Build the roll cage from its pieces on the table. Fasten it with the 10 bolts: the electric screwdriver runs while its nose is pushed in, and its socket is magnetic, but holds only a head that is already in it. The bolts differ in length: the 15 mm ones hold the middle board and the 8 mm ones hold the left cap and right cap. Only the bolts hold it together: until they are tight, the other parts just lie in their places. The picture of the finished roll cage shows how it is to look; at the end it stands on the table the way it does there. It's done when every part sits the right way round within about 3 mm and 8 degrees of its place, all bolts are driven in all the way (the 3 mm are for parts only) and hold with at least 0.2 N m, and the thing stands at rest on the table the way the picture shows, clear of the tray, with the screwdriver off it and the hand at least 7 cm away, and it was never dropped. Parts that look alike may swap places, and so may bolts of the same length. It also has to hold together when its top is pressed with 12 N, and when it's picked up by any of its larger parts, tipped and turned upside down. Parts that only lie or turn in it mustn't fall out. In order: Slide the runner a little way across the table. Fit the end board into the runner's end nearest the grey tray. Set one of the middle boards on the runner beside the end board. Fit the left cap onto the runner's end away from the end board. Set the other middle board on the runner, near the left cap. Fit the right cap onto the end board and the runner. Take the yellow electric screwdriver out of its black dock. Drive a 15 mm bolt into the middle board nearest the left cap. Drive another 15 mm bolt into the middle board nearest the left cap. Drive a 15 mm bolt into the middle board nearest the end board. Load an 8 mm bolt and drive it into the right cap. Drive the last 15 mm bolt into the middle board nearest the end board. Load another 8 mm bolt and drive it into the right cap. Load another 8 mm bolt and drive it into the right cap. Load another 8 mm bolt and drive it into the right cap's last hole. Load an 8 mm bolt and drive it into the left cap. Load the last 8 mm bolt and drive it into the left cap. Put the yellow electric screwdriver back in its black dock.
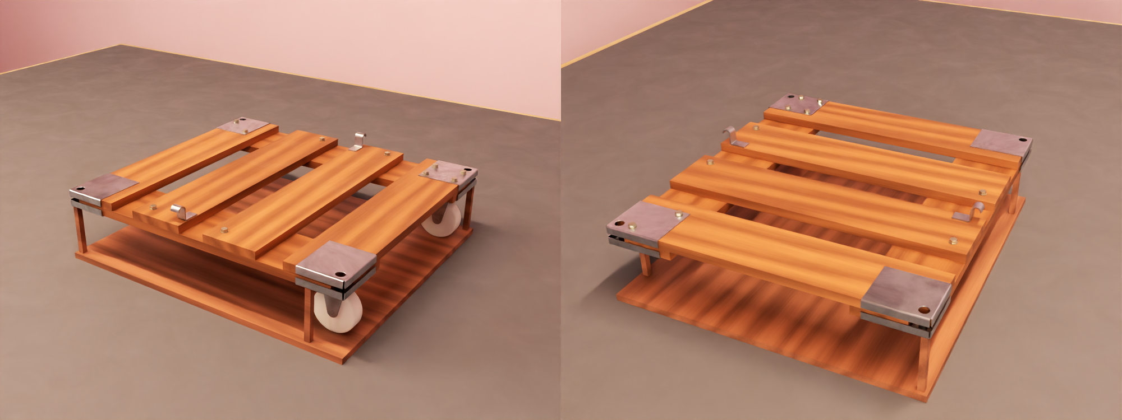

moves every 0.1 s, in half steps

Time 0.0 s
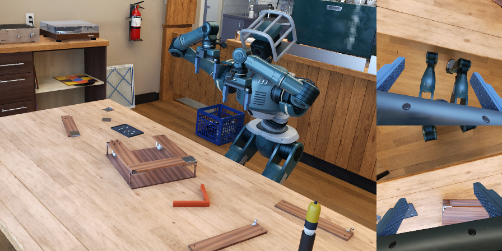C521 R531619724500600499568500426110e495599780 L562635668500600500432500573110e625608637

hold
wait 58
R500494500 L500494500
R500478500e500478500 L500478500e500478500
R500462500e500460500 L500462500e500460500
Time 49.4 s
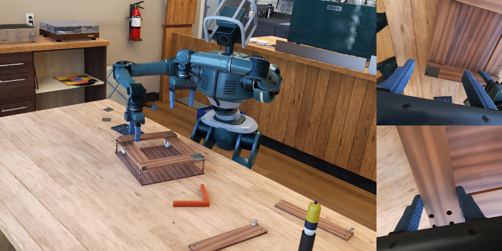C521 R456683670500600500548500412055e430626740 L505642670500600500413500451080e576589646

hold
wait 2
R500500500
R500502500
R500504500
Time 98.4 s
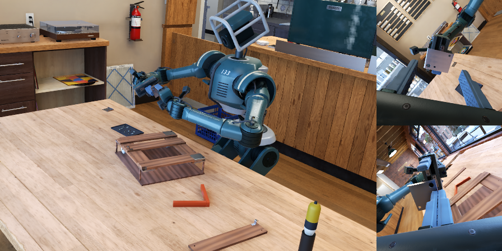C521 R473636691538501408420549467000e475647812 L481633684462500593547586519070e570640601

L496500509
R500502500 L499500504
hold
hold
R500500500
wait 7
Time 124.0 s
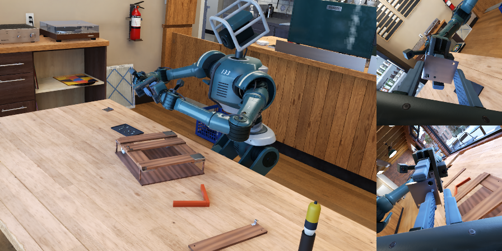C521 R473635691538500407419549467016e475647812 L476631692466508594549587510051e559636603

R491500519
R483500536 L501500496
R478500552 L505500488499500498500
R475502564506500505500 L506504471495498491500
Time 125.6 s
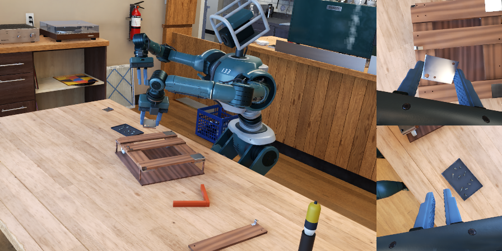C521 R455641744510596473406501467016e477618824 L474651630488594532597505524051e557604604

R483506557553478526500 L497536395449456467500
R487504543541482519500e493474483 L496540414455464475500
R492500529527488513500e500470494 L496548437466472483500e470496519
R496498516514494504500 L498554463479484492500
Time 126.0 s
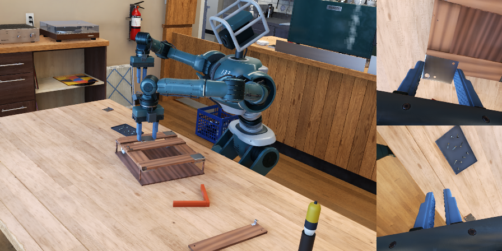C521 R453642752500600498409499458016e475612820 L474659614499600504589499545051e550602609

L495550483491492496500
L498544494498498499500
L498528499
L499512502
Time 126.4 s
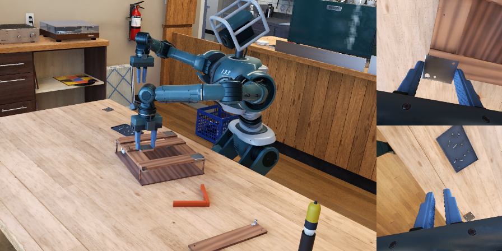C521 R453642752500600500410500457016e475611820 L473667612500600500587500548051e548604609

L499504502
hold
hold
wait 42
L501508498
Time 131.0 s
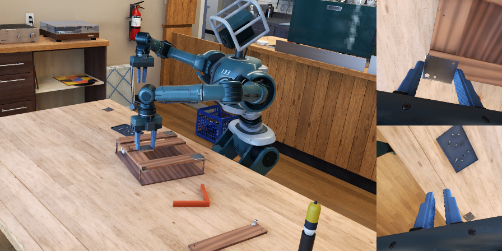C521 R453642752500600500410500457016e475611820 L473667612500600500588500548051e548604609

L504516493
L508530483
L510542478
L510550478499500498500
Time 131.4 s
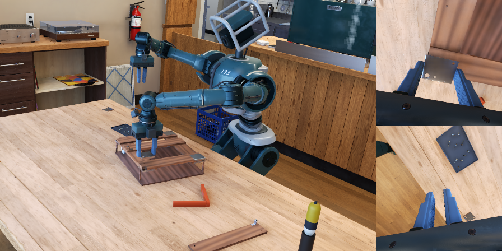C521 R453642752500600500410500457016e475611820 L475675608500600500588500548051e549607608

L507546481
L505536488
L504524493
L501514498
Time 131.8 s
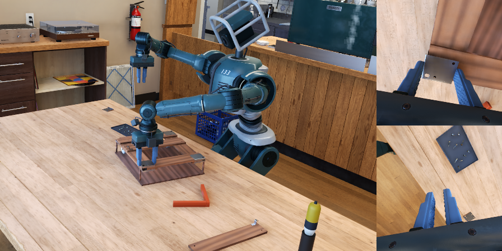C521 R453642752500600500410500457016e475611820 L476681606501600500588499548051e549610607

L502508499
L501504502
hold
L501500504
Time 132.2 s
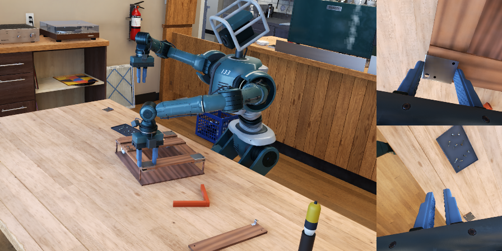C521 R453642752500600500410500457016e475611820 L476682606501600500588499548051e549611607

hold
hold
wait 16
L500500500500500500514
L500500500500500500509
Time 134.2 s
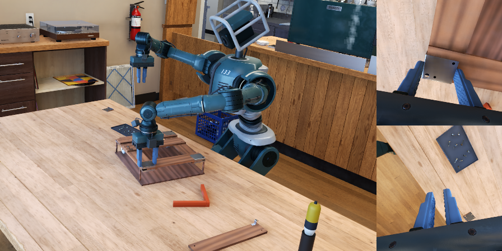C521 R453642752500600500410500457016e475611820 L476682607501600500588499548051e549611607

hold
hold
hold
L500492500
L500484500
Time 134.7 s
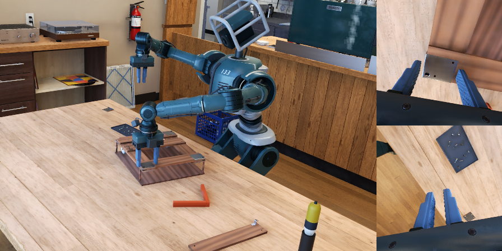C521 R453642752500600500410500457016e475611820 L476682607501600500588499548060e549611607

L500470500
L502458501
L501450502
L500450500
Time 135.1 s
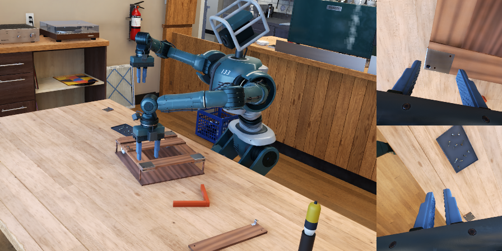C521 R453642752500600500410500457016e475611820 L476674607501600500588500548060e550607607

L498460501
L498472501
L500486500
hold
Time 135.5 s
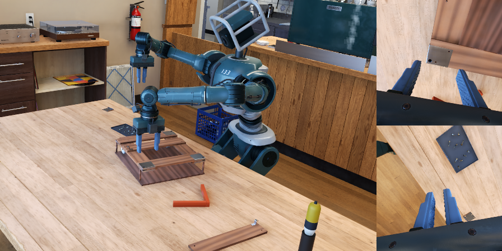C521 R453642752500600500410500457016e475611820 L476667607501600500588499548060e550605607

L500500500
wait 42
L502500499500500500520
L508500493500504500500
L518502484500508500500
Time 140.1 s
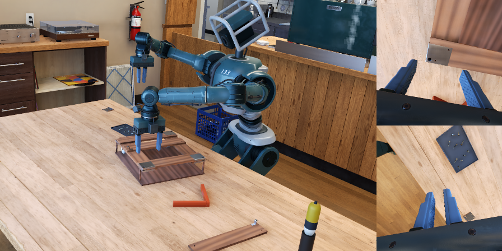C521 R453642752500600500410500457016e475611820 L477667606501600500589499547077e551605607

L533506470500516500500
L546510458500522500500
R500500500501500502500 L562512447500530500500e560504476
L572512440500536500500
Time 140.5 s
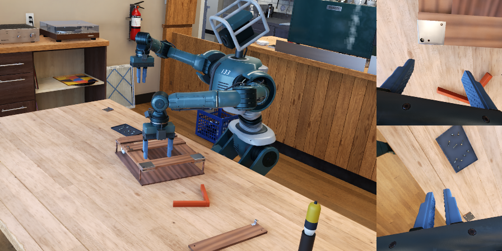C521 R453642752499600500410500457016e475611820 L488669597500600499595500530080e560606603

L575510437502538499500
L575510437502536499500
L575512437500536500500
L579516436500538500500
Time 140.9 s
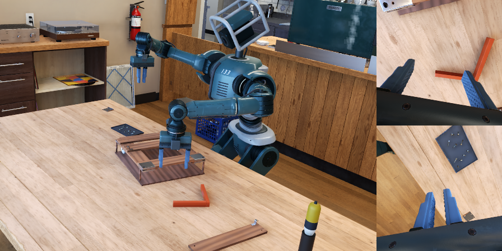C521 R453642752499600500410499457016e475611820 L504672583500600500600500503080e575609599

L579518436500538500500
L577516436500538500500
L572514440500538500500
L572514438500536500500
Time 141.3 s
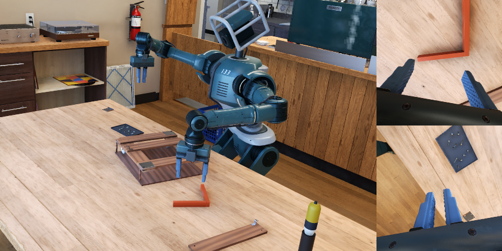C521 R453642752499600500410499457016e475611820 L520675570500600501597500475080e588614598

L573514435500538500500
L577514434498538501500
L581514435498540501500
L579514436499538498500
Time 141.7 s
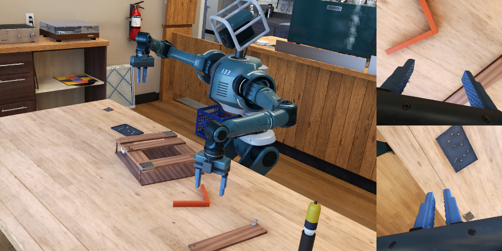C521 R453642752499600500410499457016e475611820 L536678556500600500586500449080e597617598

L577514436499538498500
L572514438500536500500
L572514438500536500500
L575514437498538501500
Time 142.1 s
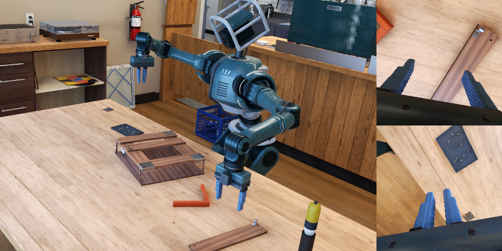C521 R453642752499600500410499457016e475611820 L552681542500600500570500429080e601619599

L567512443498536501500
L559510452500530500500
L539506464500522500500
L528504475498514501500
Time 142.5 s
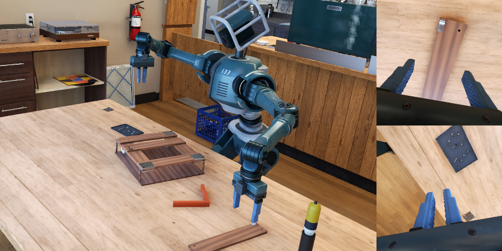C521 R453642752499600500410499457016e475611820 L562683534500600501556501417080e599620599

L515502487498508499500
hold
hold
L500500500
hold
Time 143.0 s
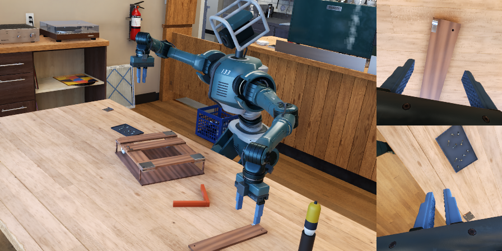C521 R453642752499600500410499457016e475611820 L564683532500600500553500415080e599620599

hold
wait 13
L500506500
L502516501
L505530503500498500500
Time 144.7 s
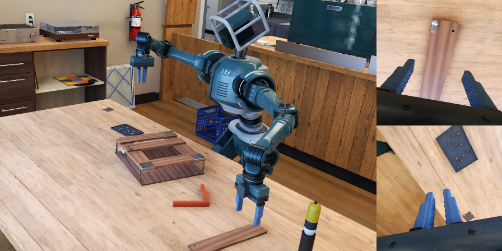C521 R453642752499600500410499457016e475611820 L564685532500600500553500415080e599620599

L507544504
L507554504
L507558504
L503550503
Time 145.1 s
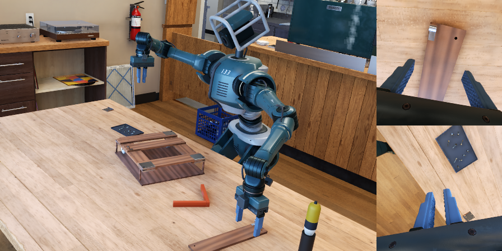C521 R453642752499600500410499457016e475611820 L566697533500600500554500416080e599622599

L501536504
L501520502
L501512502
L500506500
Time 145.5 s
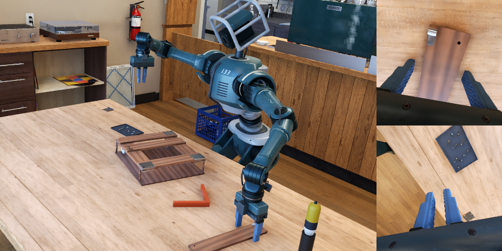C521 R453642752499600500410499457016e475611820 L566701534500600500554500416080e598623598

hold
hold
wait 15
L500500500500498500460
L500500500500498500460
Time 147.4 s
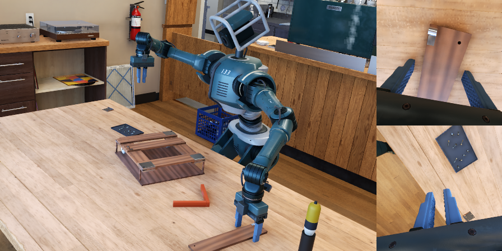C521 R453642752499600500410499457016e475611820 L566701533500600500554500416075e598623598

L500500500500500500460
L500500500500500500460
L500500500500500500460
L500500500500500500490
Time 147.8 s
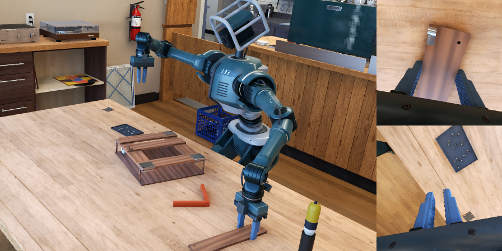C521 R453642752499600500410499457016e475611820 L566701533500600499554499416055e598623598

L500500500500500500490
L500496500500500500490
L500486500
L499472502
L500460506
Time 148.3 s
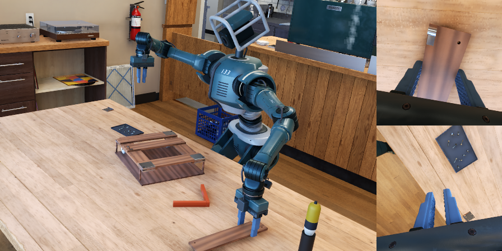C521 R453642752499600501410500457016e475611820 L566698534500600500554499416055e599623599

L493456521
L484456540
L474466560502502501500
L463474575
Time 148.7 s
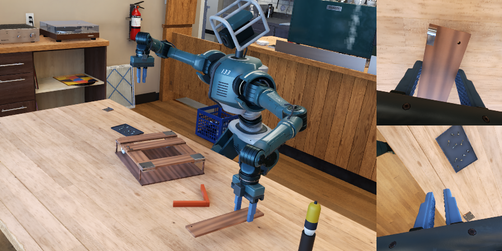C521 R453642752499600500410500457016e475611820 L562689543500600500554500416055e608621601

L462484584
L462486586500502500500
L461488588
L460488593
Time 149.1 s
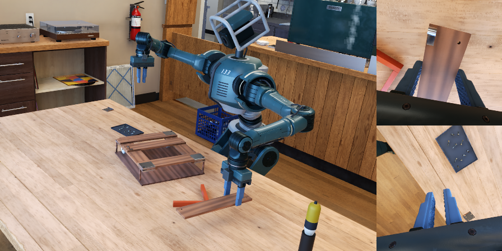C521 R453642752499600501410500457016e475611820 L553686562500600499553500415055e615622603

L457488596
L454486594502502499500
L454486592
L459486589
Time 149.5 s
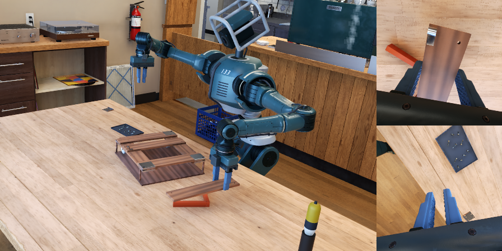C521 R453642752499600501410500457016e475611820 L546683579500600500552499415055e616622604

L460488591
L458488593
L456486594500502500500
L459486589
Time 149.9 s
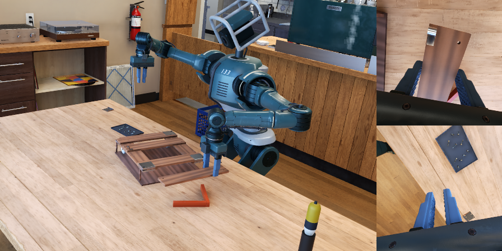C521 R453642752499600501410500457016e475611820 L536680601500600499551499414055e612621602

L459486589502502501500
L457486589502502501500e448486486
L458484593
L459482595500502500500e430478487
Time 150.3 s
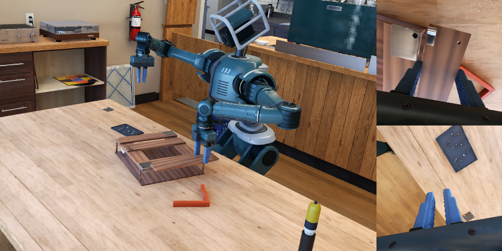C521 R453642752499600500410499457016e475610820 L527677620500600500551500414055e601619599

Re500508500 L460484591
L457486587e417476495
L457488589502502499500
L455482590
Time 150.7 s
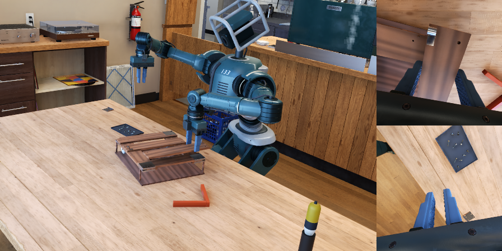C521 R453642752499600501410500457016e475611820 L519674639501600500550500413055e583614598

L461488595
L461488595501502502500e400474521
L462488586
L466488570
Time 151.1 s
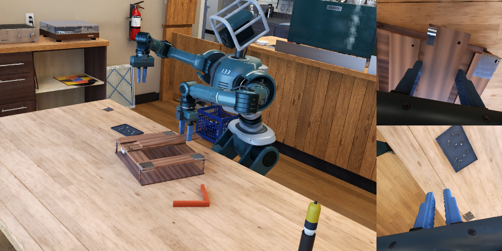C521 R453642752499600501410499457016e475611820 L511672658500600500549500413055e562609601

L475492551
L483494534
L491496519
L496498507
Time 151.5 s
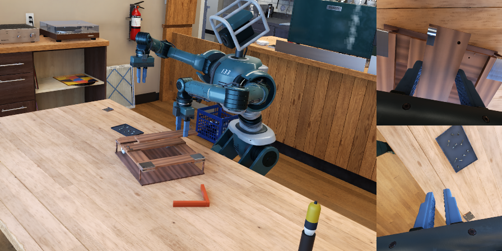C521 R453642752499600501410500457016e475611820 L508671664500600500549500413055e553608605

hold
L500500500
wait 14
L499500498
L500504492
L499508482
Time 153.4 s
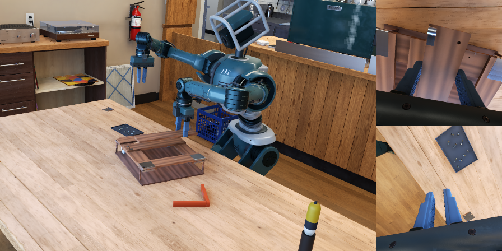C521 R453642752499600500410499457016e475611820 L507671664500600501549500413055e554608605

L496514466
L495520454
L493524448
L494524452
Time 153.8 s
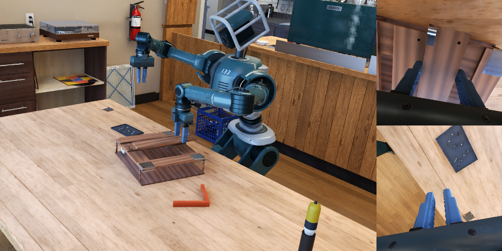C521 R453642752499600500410499457016e475611820 L506675655500600501549501413055e559611602

L495524462
L497524476
L497522488
L499520496
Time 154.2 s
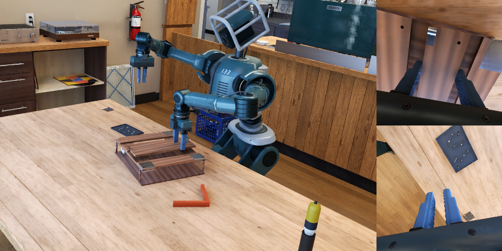C521 R453642752499600500410499457016e475611820 L506680649500600501549500413055e562614601

L500518500
L500516500e496498501
L501512502
L500506500500500500500
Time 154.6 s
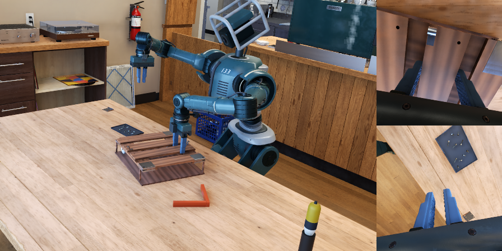C521 R453642752499600500410499457016e475611820 L506683649500600501549500413055e562614601

hold
hold
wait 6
L500504500
L500508500
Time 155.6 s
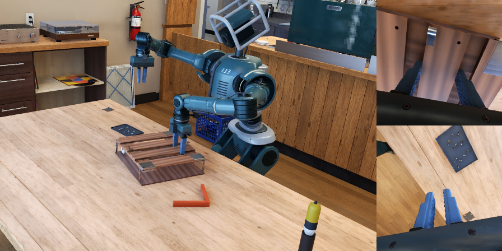C521 R453642752499600500410499457016e475611820 L506684649500600500549500413055e562615601

L500510500
L502510499
hold
L502508499
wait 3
L502508499499498498500
hold
